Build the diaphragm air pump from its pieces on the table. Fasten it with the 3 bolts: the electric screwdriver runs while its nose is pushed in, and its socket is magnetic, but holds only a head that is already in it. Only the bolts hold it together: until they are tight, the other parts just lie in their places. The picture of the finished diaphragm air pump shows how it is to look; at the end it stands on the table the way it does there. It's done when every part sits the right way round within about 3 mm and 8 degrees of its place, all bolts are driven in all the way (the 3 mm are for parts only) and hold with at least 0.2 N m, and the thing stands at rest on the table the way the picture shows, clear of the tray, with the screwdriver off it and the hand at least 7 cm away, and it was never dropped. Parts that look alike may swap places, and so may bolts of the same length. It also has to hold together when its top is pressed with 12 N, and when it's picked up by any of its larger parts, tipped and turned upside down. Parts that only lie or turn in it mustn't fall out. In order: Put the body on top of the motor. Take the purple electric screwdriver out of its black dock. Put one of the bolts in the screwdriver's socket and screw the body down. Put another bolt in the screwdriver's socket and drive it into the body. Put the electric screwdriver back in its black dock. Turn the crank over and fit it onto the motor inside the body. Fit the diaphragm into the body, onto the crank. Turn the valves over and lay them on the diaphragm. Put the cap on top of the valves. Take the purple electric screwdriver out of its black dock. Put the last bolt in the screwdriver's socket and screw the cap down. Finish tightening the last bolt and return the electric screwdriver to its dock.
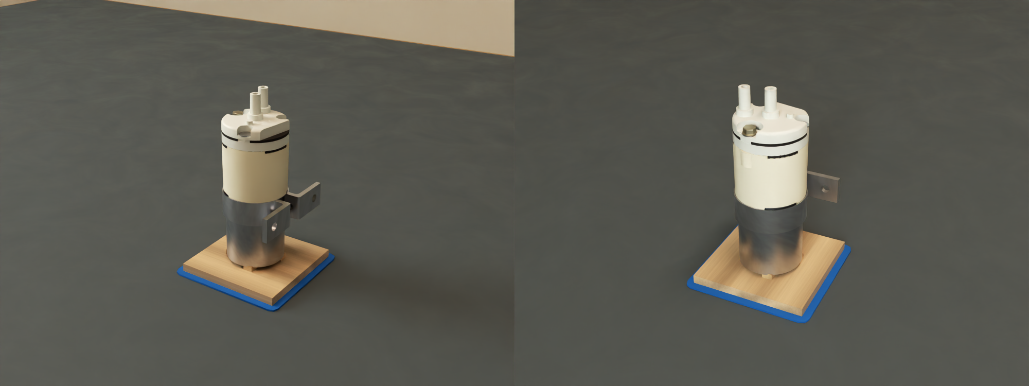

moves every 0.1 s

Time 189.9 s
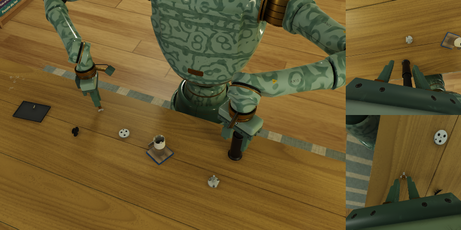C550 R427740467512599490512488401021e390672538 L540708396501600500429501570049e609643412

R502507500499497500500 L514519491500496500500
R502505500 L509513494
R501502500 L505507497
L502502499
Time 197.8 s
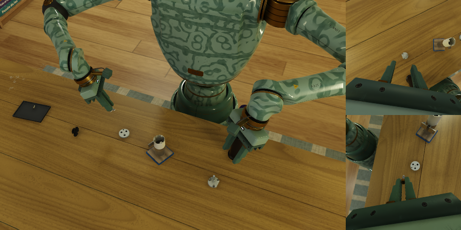C550 R443728450544589491497492400010e393680523 L534708388467593487458498591040e621654418

R527485470502507482500 L489493494493512511500
R525485470502507482500 L489493495493513512500
R525486469502507482500 L489493496493514512500
R526486469502507483500 L490493496493513512500
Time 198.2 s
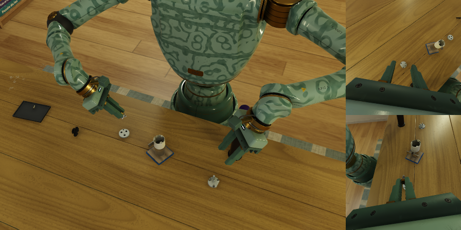C550 R454722437565575489485498401010e398688512 L529706386449585486477502597040e625657420

R525486471502507483500 L490493496493513512500
R524484473502507484500 L491493495493512511500
R523484474502507483500 L491493495493513511500
R523484473502507483500 L490492496493513511500
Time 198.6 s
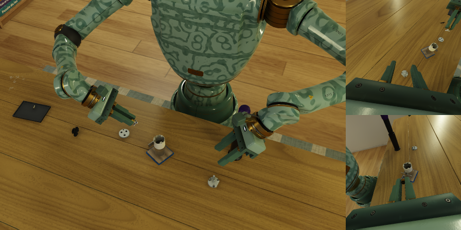C550 R465715425581557484476507403010e404694503 L525703384433574489495509599040e626660422

R523484473502507483500 L490492496493513511500
R524484472502508482500 L490492496493513511500
R524484471502508482500 L490493497494513512500
R524483470502507482500 L491492497493513512500
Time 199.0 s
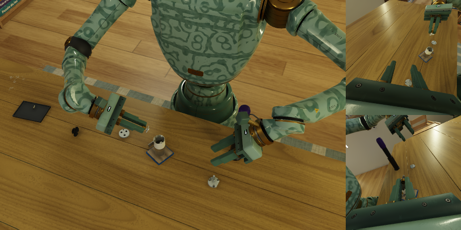C550 R475709412591535477469518407010e414701495 L521700382421561497512519597040e625664422

R525481470502507483500 L491492497493513511500
R525480471502508483500e531516484 L491493498493512511500
R524482470502508482500 L490494498493512511500
R523485469502508482500 L490493497493513511500
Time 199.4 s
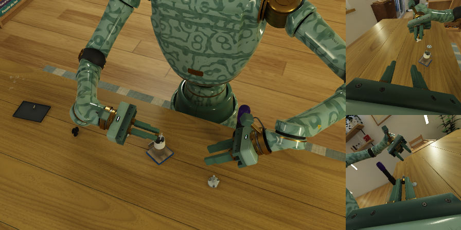C550 R485701399594512469467530411010e426707488 L517697381412548507525532591040e622670421

R522486469502508483500 L491492496493514512500
R520485472502507484500 L491492497493514512500
R517487477502506486500 L492493498493513511500
R514489481501505488500 L493492498493512511500e479519496
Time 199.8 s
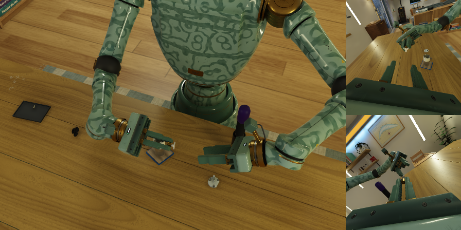C550 R494695387591491460467541415010e439709481 L513694379408534522536546581040e614677418

R510492486501504492500 L493492498493512511500e474522496
R506495491501503496500 L492494498493513511500e469521495
R503498496500502498500 L491495499494512510500e468517495
L490496500495510509500
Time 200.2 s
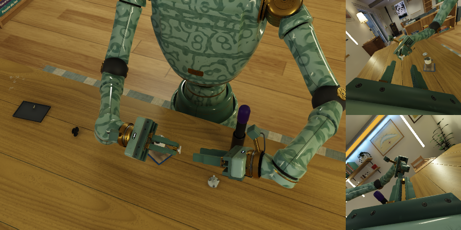C550 R497693383588484456467545417010e445710479 L510691378409522536541560568040e602685416

R500499501 L488496502496508507500e474510497
L487497504497506505500e475511499
L487500505498504503500
L489501505e488507501
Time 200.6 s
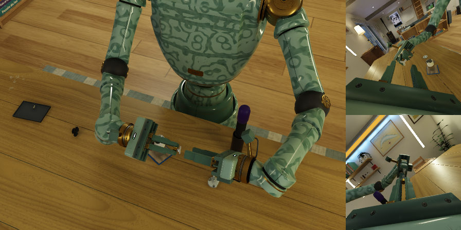C550 R497693383588484456467545417010e445710479 L505691379412516544542567561040e592689416

L492501504
L494500503e494506502
L496499502
hold
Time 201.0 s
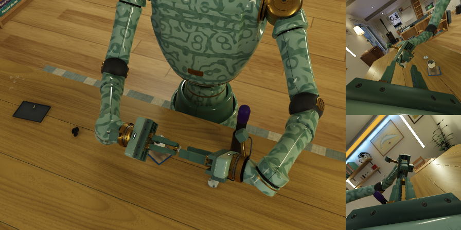C550 R497693383588484456467545417010e445710479 L502691380412516544543567561040e589691416

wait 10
L500500501
hold
L500500501500500500488
L498499502500500501500
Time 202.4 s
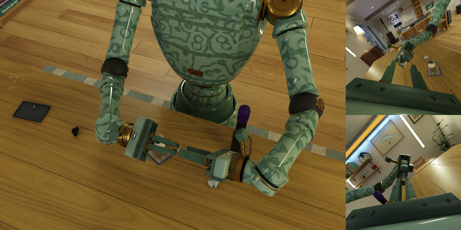C550 R497693383588484456467545417010e445710479 L502691380412516544542567561028e589692416

L496500503500501502500e493505502
L495500503500502502500
L494501504500502502500e489506503
L495501503500501502500
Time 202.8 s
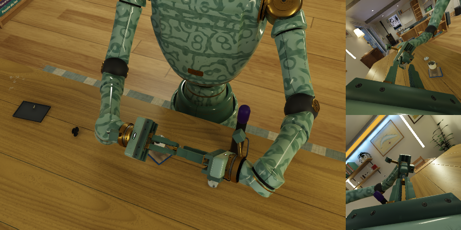C550 R497693383588484456467545417010e445710479 L500691381412514546542568560028e586693417

L497501503
L499499501500500501500
hold
hold
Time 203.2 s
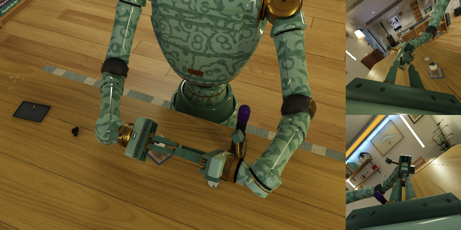C550 R497693383588484456467545417010e445710479 L499692382412512546541569560028e585694418

hold
hold
hold
hold
hold
hold
hold
hold
L499500500
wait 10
L500499501500500500488
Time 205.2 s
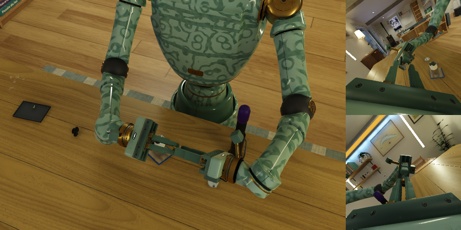C550 R497693383588484456467545417010e445710479 L499692382412512546541569560028e585694418

hold
hold
L501499500500500500497
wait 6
R500499501500500500514
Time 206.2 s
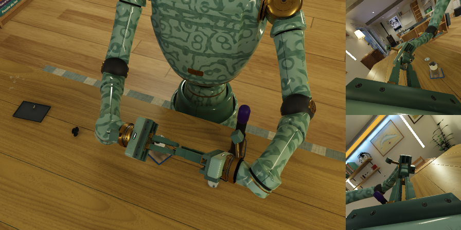C550 R497693383588484456467545417010e445710479 L499692382412512546541569560018e585694417

hold
hold
hold
R500500500
hold
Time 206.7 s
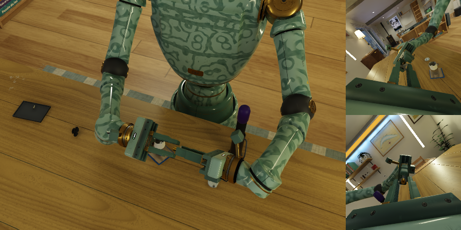C550 R497693383588484456467545417024e445710479 L499692381412512546541569560018e585694417

hold
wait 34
R499499501 L501499500
R498499502 L503499499
R497499502 L506498497501499499500e500503501
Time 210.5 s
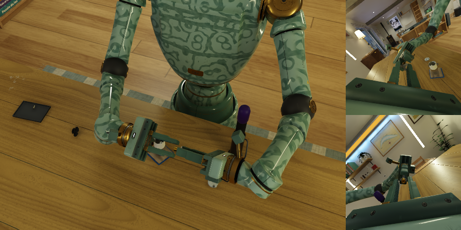C550 R496693383588484456467545417024e444710479 L500692381412512546541568560018e585694417

R496500502 L508497497502497498500
R496500503 L506497499503495497500
R495501503 L505496500505493496500
R494502504500499500500 L502496503507490495500
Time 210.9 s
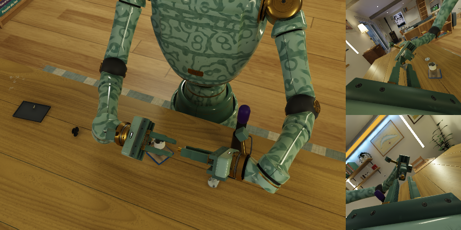C550 R494693384588484456467545417024e443710480 L502690380409514539539562568018e589696419

R493502505500499501500 L498497505509487493500
R493503507501499501500 L495498506510486492500
R493504508501498502526 L494498507510486493500
R492505508501498502500 L494499507510486493500
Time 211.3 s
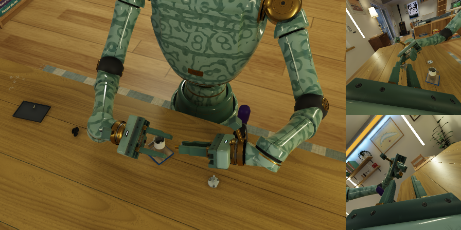C550 R491695387590486458468545417050e440711482 L500690383405520522529547583018e597699423

R492505507501498503500 L494500507510486492500
R493506508502497504500 L494501507509486492500
R493506510502496504500 L494501508509486492500
R493508512503495505500 L494502508510486492500
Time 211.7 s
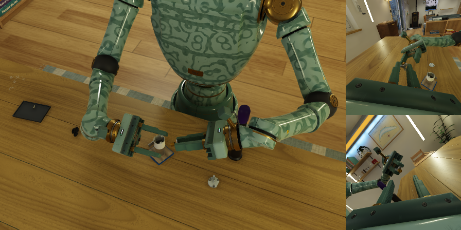C550 R488698390592492462469546417050e436710483 L497690386405530505515532594018e603697424

R494509512503495505500 L494502508510486493500e507494499
R494509512503495506500 L495502507510486493500
R494510512504494507500 L495503508510486492500
R493510512504494507500 L496503508510486492500
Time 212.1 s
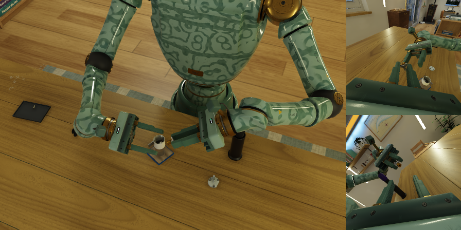C550 R485702395595503469471547417050e431707484 L495692389409541491497517599018e606694423

R493511512504494506500 L495503508510486492500
R494510511503494506500 L495504508510486492500
R495510510503495506500 L495504509510485492500
R495510511503495506500 L496505509511485492500
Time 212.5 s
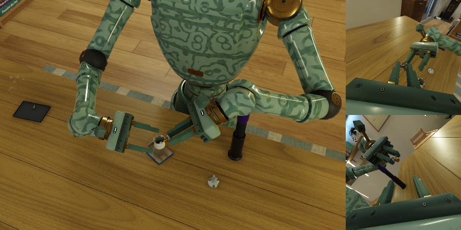C550 R483707400596512477474549417050e426705485 L493694392418554479477504597018e603692420

R494510512504494506500 L497506508511486491500
R494510512504494507500 L497507509510486491500
R495510512504494507500 L497507509510486492500
R495509512503494506500 L497507510510486492500
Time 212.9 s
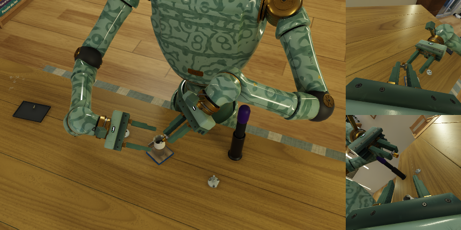C550 R480712405596523486476552418050e423702485 L491697396431567472457493590018e596689417

R496508511503494506500 L497508509510486492500e478496493
R495509511503495506500 L496509510510485492500
R493509512504495507500 L496509511510485492500
R493510513504494507500 L497509511510486492500
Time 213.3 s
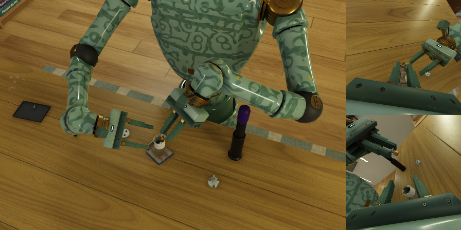C550 R478716410595532495478554419050e420699485 L489700400446578469438487577018e587687414

R493511512504494507500 L498509510510486492500
R493511512504494506500 L497509510510486492500
R494511512504494506500 L496509512511486492500
R494511513503494507500 L496510513511486492500
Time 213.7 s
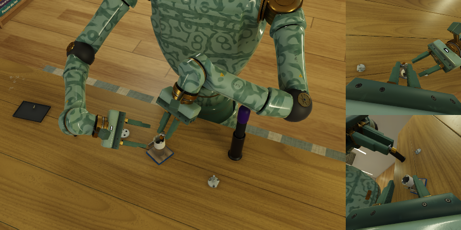C550 R475721415591541505479556420050e418696484 L488705404462588472422485560018e578682411

R494511513503494507500 L497510512510486492500
R493509512504494506500 L498510512510486492500
R493508511504495506500 L498511512510486492500
R494508511503495506500 L497512512510486492500
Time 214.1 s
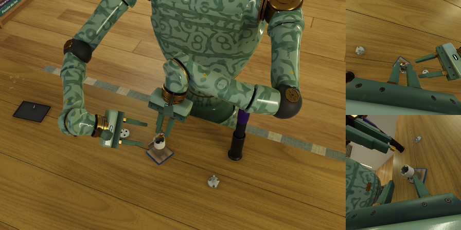C550 R472725420586548515480559421050e416693483 L487710409478595479409488540018e569677410

R494509511503495505500 L496512512510486492500
R494507509503495505500 L496513512510486492500
R495506507502496505500 L496514511510486492500
R497504506502497504500 L496514511509487493500
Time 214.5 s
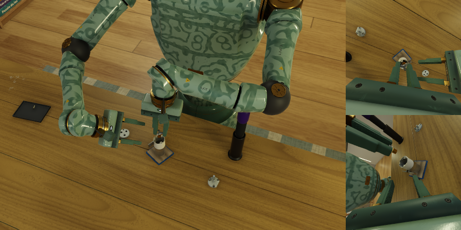C550 R469728423582554522481560422050e415691483 L485716414493599491402495518018e561673410

R498503505502498503500 L496514510508489494500
R498503504501498502500 L497513508506492495500
R498502503501498502500 L498511506504494497500
R499501503 L499509503502497499500e496508504
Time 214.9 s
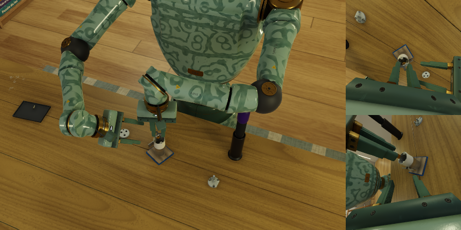C550 R468729424579556525481561423050e415690482 L484721417500600498400500507018e556674411

R500501502 L500506502501499500500
L500503501
L500501500500500500500
hold
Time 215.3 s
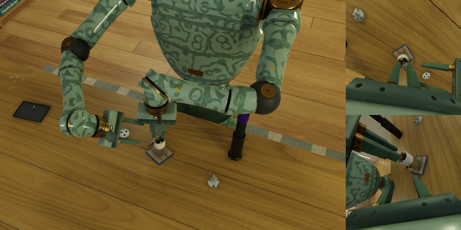C550 R468730425579556525481561423050e415690482 L483723417500600499400500506018e555676412

hold
L500499501
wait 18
L501500500
L501502500
L501505501501500499500
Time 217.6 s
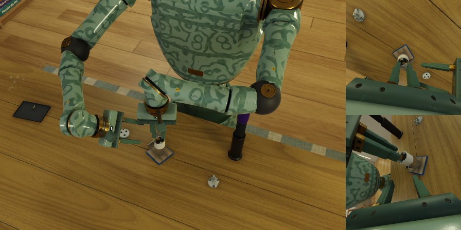C550 R468730425579556525481561423050e415690482 L484723417500600499400500506018e556676412

L501507501501501499500
L501507500501501499500
L502506500501501499500
L502505501
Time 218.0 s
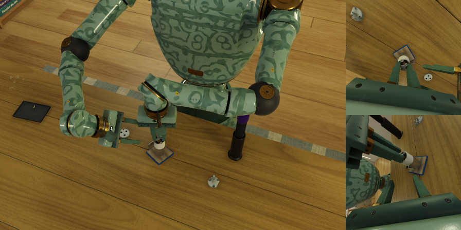C550 R468730425579556525481561423050e415690482 L484726417502600501400502508018e555677413

L501503501500500499500
L501502501
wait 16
L501501500
hold
hold
